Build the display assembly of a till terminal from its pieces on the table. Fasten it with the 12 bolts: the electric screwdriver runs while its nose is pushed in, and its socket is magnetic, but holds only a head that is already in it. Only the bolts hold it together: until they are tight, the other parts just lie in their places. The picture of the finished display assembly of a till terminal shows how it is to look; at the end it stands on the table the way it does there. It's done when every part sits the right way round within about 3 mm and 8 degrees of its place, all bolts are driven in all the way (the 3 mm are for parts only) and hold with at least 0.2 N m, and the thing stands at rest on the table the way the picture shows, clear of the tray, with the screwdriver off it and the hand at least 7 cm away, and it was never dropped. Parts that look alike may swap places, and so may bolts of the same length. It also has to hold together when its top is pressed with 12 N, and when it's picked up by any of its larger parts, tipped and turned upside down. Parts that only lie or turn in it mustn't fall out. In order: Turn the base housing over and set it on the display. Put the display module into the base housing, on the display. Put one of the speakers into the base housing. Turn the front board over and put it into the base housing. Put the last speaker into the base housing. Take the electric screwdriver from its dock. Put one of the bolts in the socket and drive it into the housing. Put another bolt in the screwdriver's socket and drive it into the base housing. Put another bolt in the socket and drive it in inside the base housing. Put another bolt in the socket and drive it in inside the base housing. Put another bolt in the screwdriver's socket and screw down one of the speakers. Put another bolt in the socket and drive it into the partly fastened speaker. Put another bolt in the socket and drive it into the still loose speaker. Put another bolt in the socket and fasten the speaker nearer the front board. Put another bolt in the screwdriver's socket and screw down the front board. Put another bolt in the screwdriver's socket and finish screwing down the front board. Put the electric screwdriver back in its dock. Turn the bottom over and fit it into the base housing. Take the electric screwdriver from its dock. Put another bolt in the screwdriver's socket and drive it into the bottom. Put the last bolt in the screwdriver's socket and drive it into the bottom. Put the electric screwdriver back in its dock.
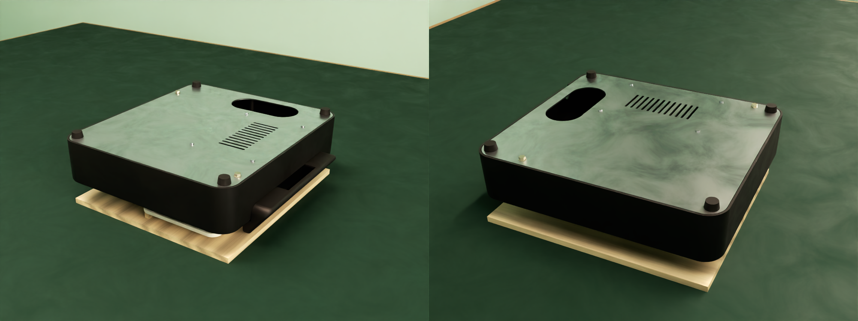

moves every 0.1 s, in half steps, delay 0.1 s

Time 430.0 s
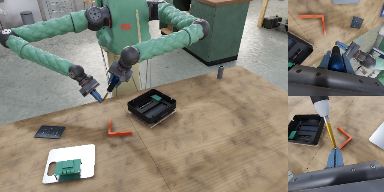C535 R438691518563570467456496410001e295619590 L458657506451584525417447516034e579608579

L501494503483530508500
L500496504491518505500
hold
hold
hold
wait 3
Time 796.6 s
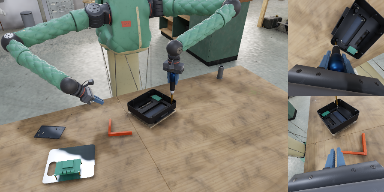C535 R439692518569568527538498407007e304621576 L540676540500600502410499544034e632590623

hold
hold
hold
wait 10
L502500505
L504504506
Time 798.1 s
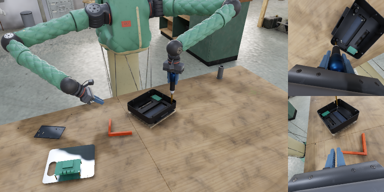C535 R439692518569568527538498407007e304621576 L540677540500600502410499544034e632590623

L503504503
L501502503
hold
hold
hold
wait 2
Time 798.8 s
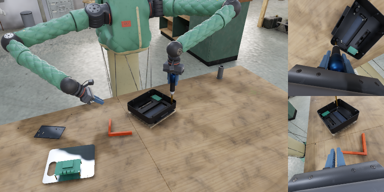C535 R439692518569568527538498407007e304621576 L540678540500600502410499544034e633591623

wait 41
L501496503
L503498503
L503500503
L501500503
hold
L501498503
hold
hold
hold
